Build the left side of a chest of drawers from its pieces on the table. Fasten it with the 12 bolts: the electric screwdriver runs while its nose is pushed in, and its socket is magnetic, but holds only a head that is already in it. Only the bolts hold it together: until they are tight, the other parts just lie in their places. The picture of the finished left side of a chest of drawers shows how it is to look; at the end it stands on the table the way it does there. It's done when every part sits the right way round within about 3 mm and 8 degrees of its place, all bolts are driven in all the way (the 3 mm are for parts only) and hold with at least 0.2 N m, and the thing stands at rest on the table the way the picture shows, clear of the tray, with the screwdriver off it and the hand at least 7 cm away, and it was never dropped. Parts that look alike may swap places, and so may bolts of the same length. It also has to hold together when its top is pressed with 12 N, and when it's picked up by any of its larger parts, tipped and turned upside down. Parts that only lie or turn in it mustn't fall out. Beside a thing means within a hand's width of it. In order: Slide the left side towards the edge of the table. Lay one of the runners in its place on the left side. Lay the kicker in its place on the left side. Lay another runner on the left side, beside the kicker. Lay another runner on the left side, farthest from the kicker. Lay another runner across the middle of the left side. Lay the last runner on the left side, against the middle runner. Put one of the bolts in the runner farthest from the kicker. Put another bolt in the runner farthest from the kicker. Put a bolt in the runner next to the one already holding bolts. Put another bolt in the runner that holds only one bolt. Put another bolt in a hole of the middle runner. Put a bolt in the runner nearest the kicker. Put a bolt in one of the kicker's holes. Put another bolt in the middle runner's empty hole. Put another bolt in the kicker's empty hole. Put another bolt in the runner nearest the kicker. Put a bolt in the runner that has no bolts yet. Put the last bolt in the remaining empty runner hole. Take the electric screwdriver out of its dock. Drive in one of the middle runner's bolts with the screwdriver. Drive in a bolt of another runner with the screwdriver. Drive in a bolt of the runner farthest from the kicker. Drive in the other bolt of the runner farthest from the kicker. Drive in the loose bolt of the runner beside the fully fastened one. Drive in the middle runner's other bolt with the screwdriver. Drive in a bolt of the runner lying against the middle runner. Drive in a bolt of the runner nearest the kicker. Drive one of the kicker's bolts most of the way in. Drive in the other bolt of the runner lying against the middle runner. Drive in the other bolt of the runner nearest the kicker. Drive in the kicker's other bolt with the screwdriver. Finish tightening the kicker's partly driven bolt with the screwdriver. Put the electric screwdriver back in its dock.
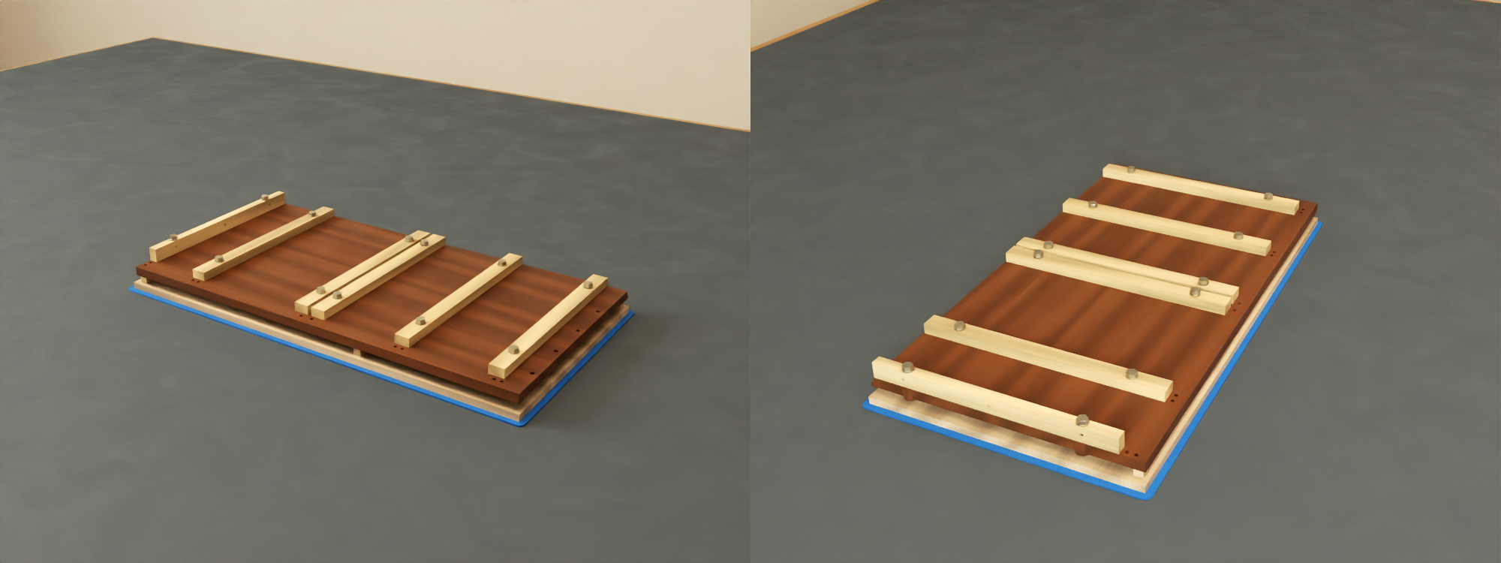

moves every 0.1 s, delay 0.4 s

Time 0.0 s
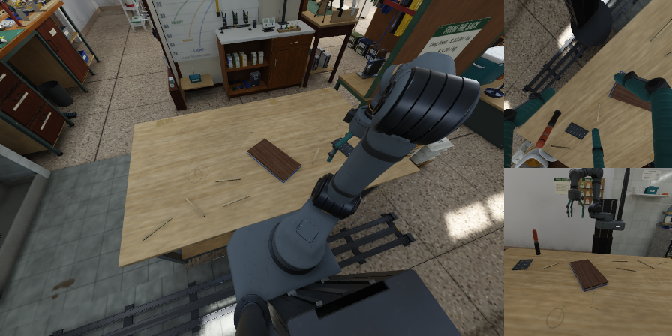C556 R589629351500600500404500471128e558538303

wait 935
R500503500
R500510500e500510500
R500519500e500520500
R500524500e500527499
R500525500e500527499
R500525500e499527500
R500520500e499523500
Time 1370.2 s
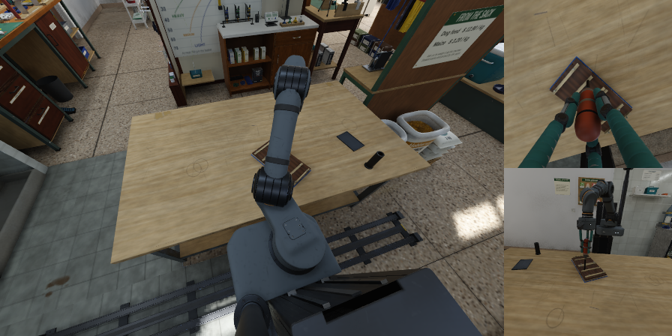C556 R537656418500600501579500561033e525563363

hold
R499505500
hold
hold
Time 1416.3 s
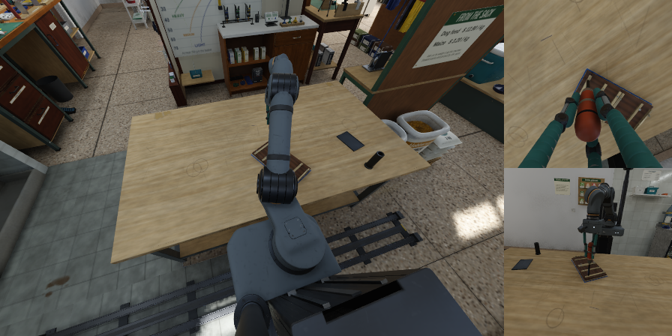C556 R526656430500600500591500541033e521573372

hold
hold
hold
hold
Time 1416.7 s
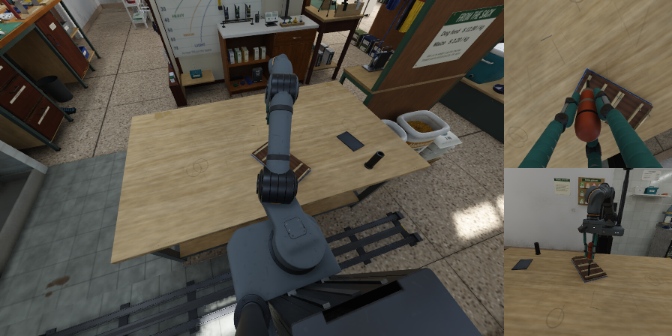C556 R526656430500600500591500541033e521573372

hold
hold
R500505500
hold
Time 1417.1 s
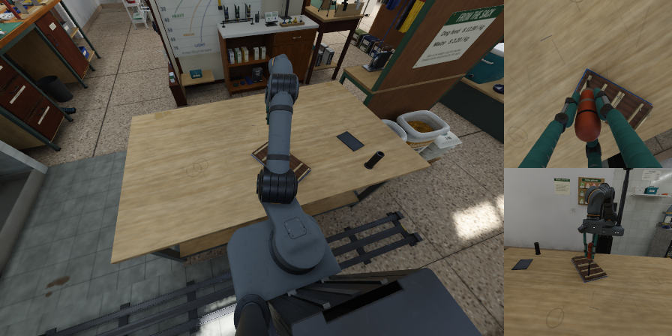C556 R526657430500600500591500541033e521573372

hold
hold
R499505500
hold
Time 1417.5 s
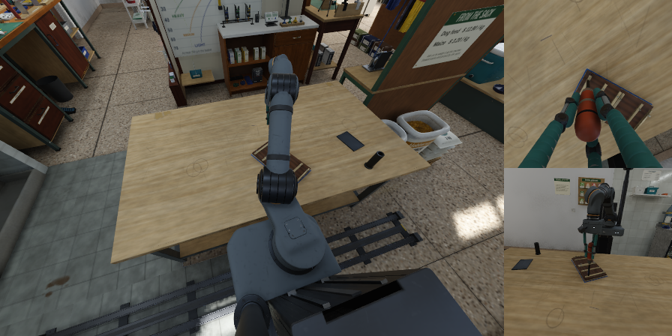C556 R526657430500600500591500541033e521573372

hold
R500505500
hold
R500505500
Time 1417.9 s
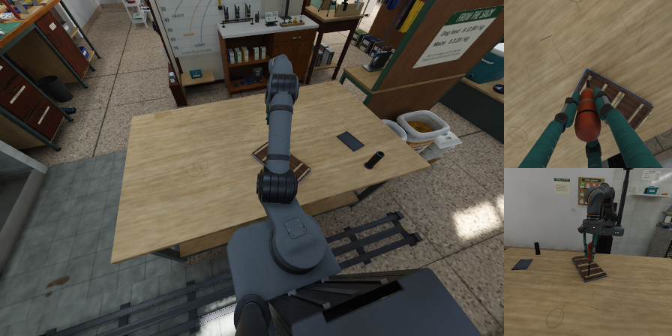C556 R526657430500600500591500541033e521573372

hold
hold
R499505500
hold
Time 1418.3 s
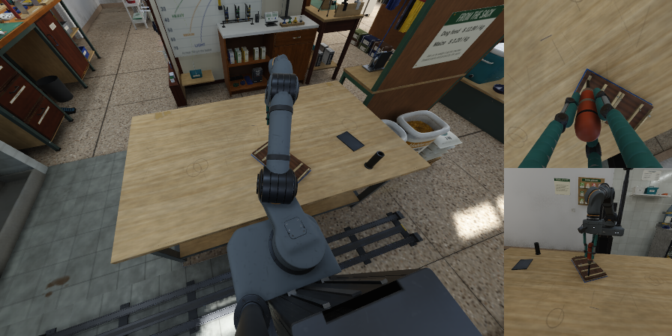C556 R526657430500600500591500541033e521573372

hold
R500505500
hold
hold
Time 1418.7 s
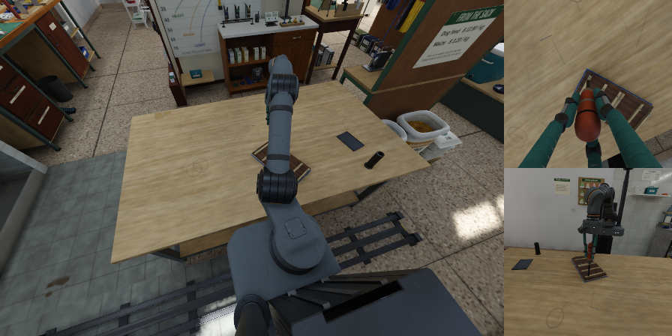C556 R526657430500600500591500541033e521573372

R499505500
hold
hold
hold
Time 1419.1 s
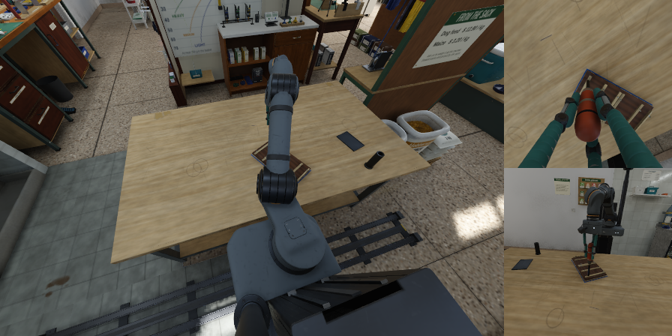C556 R526657430500600500591500542033e521573372

hold
hold
hold
hold
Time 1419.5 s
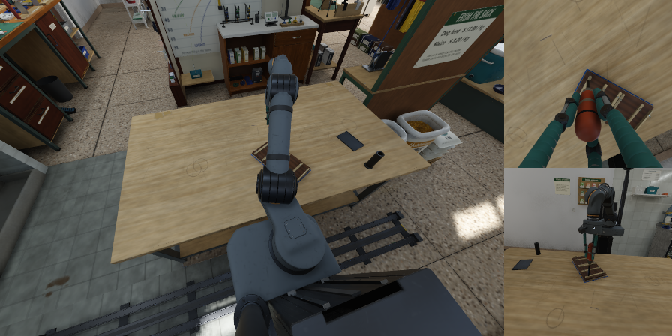C556 R526657430500600500591500541033e521573372

hold
hold
hold
hold
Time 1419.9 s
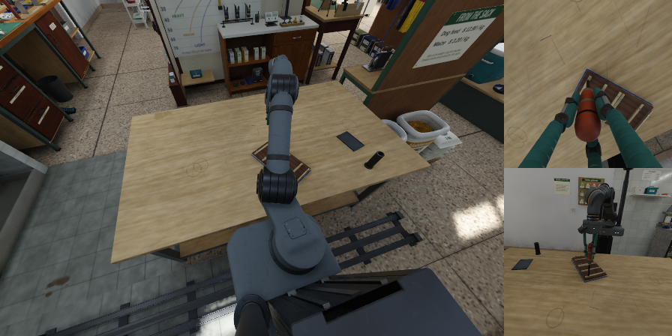C556 R526657430500600500591500541033e521573372

hold
hold
hold
hold
